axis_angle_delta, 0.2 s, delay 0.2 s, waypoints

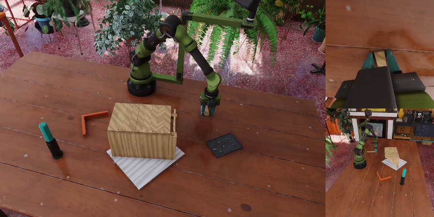R 116 401 15, -1 0 -100, 26 -96 0, 38. Camera 1028 377 887, -70 -17 -70, -25 97 2

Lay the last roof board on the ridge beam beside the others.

position: -1.0 -0.3 2.0; rotation: -0.43 0.79 0.44 0.6; gripper: 4.1
